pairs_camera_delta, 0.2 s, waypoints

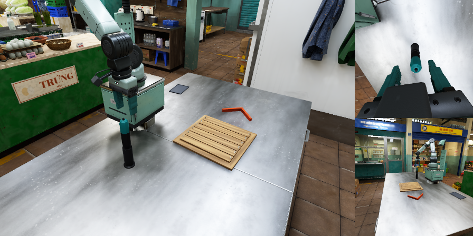R -186 -38 770, -1 83 55, 80 33 -49, 62. Camera 649, 2 -85 -53

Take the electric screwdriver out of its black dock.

position x=-14 y=+16 z=-6 rotation rx=-1.2 ry=+2.5 rz=+2.4
